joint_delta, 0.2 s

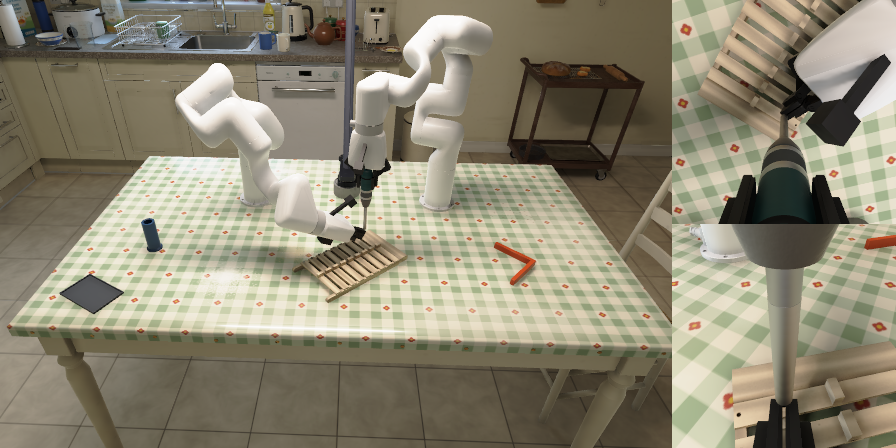R joints -24 39 56 132 51 38 -137, 349 37 64, -41 76 -50, 88 47 0, 2. L joints 21 -18 21 131 7 66 23, 338 60 245, 0 0 -100, -27 -96 0, 34. Camera 1507 12 891, -82 -3 -57, -4 100 1

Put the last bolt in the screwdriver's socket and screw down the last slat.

R499500500500500500500498 L500499500499500501502466
